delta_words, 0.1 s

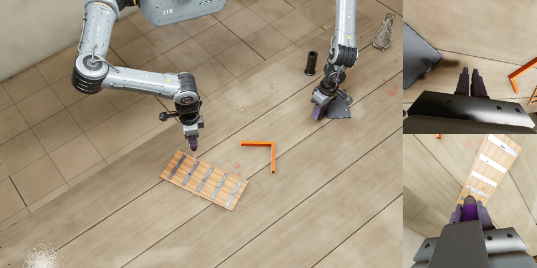R -127 1379 958, 1 100 0, 12 0 -99, 34. L 349 1495 1133, -20 97 -15, -73 -25 -63, 10. Base. Camera 1563, -6 81 58, 100 7 0

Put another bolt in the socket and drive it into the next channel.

R up 1 cw 1 close 34 L right 46 down 1 away 27 tipaway 5 ccw 10 tipright 3 B500500500
